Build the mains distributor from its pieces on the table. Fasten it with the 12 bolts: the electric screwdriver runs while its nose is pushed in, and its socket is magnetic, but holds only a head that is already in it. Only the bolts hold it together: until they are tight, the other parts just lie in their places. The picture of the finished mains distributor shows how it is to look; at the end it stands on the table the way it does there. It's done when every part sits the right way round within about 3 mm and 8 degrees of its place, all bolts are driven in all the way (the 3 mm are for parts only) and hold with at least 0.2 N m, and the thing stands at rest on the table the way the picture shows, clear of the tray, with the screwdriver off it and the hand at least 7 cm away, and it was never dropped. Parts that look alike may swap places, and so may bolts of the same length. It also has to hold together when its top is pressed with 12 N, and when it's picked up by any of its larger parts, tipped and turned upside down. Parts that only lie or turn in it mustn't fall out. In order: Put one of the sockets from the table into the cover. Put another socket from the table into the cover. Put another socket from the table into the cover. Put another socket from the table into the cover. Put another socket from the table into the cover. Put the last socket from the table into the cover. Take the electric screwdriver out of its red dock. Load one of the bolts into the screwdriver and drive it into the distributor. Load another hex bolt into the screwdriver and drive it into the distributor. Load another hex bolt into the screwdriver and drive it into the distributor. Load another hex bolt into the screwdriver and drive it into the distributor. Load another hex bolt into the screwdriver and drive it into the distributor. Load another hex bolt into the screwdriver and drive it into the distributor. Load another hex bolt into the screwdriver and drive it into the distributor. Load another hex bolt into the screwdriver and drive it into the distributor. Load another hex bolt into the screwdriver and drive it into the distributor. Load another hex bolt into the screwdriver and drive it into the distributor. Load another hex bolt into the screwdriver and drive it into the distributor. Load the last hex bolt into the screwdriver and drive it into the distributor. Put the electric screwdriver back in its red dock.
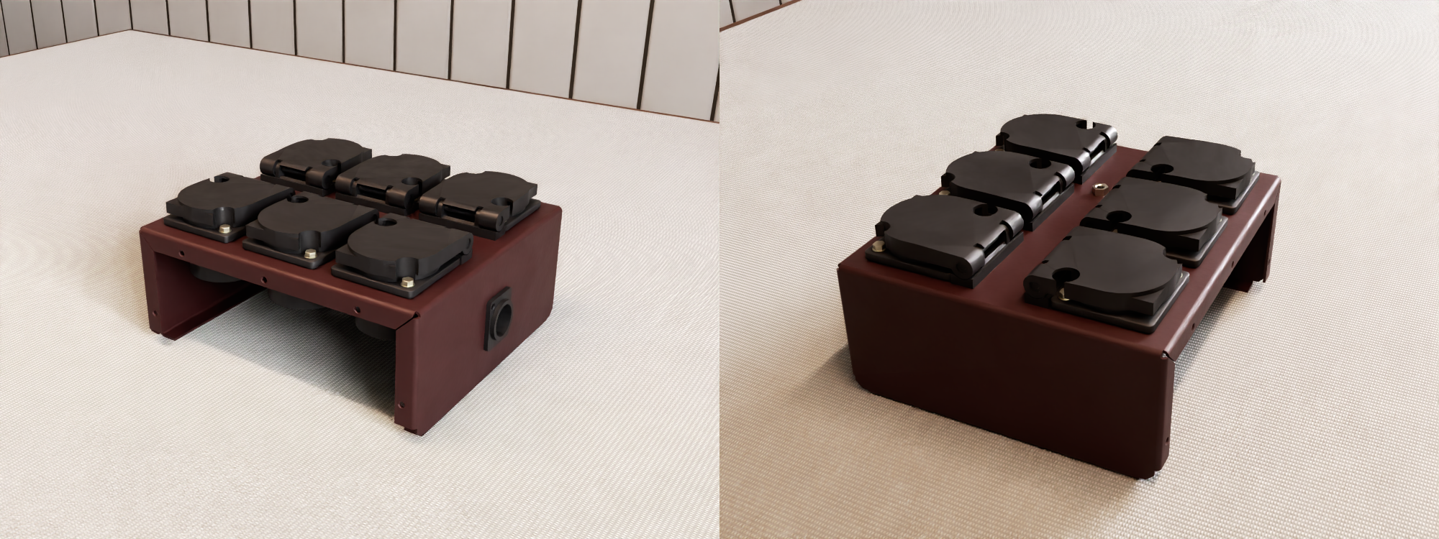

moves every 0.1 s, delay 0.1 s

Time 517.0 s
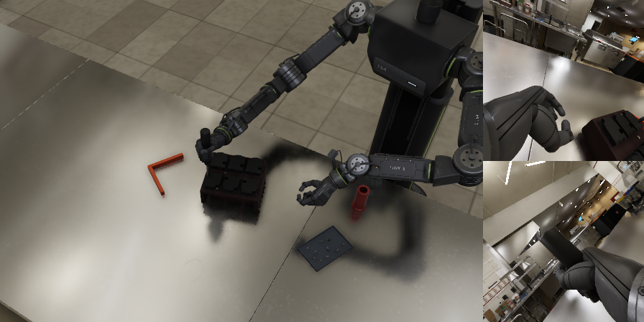C550 R474771487509494401401486492000t530555585i516530560m505528560r493525556l482524555e542775587 L542795474424553537531479593002t514471590i515450592m505464562r492466555l482467550e655752465

Rt498503499
R501503501
hold
Rt498504498
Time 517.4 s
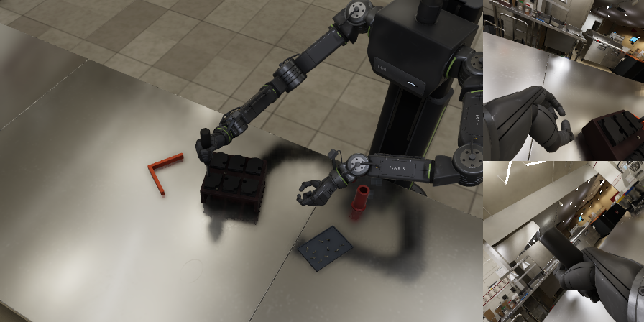C550 R474771487509494401401486492000t530555585i516530560m505528560r493525556l482524555e542775587 L542795474424553537531479593002t514471590i515450592m505464562r492466555l482467550e655752465

hold
Ri502507487
R500503501
hold
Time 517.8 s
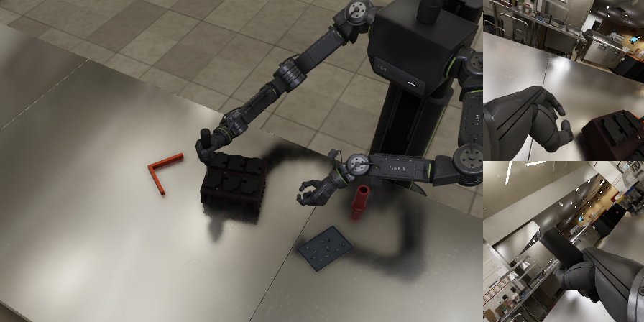C550 R474771487509494401401486492000t530554586i517530560m505528560r493525556l482524555e542775587 L542795474424553537531479593002t514471590i515450592m505464562r492466555l482467550e655752465

R500503502
hold
R500503502m499509488
R500503501
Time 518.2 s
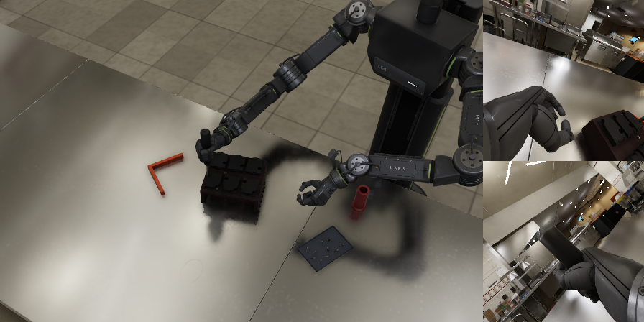C550 R474771487509494401401486492000t530554586i517530560m505528560r493525556l482524555e542775587 L542795474424553537531479593002t514471590i515450592m505464562r492466555l482467550e655752465

hold
hold
Rt499505497
hold
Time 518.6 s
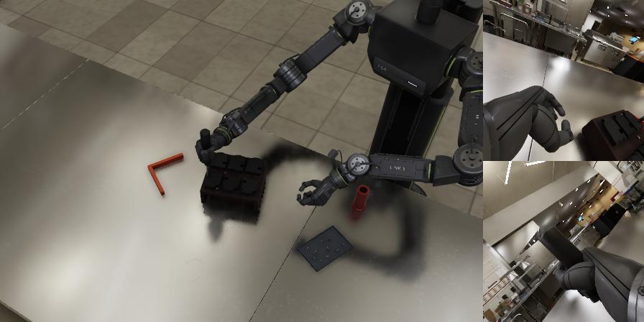C550 R474772486509494401401486492000t530554586i517530560m504528560r493525556l482524555e542775587 L542795474424553537531479593002t514471590i515450592m505464562r492466555l482467550e655752465

R501503502
hold
R501503501
R500503501
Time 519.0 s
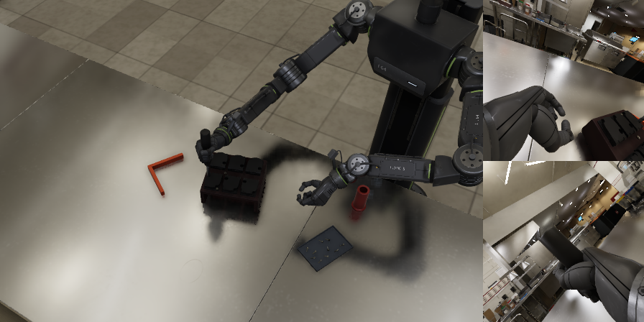C550 R474772487509494401401486492000t531555585i517530560m504528560r493525556l482524555e543775587 L542795474424553537531479593002t514471590i515450592m505464562r492466555l482467550e655752465

hold
hold
Rm500509489
Ri501507486
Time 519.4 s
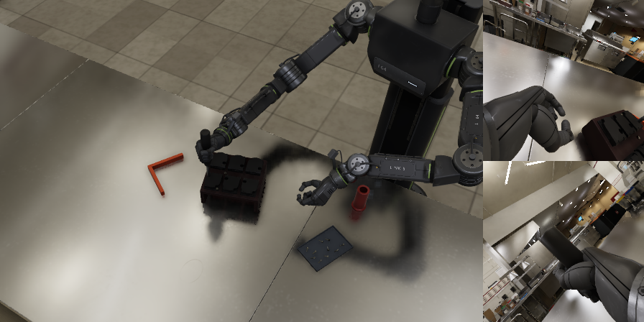C550 R474772486509494401401486492000t531555585i517530560m504528560r493525556l482524555e543775587 L542795474424553537531479593002t514471590i515450592m505464562r492466555l482467550e655752465

hold
R500503502r498512486
hold
hold
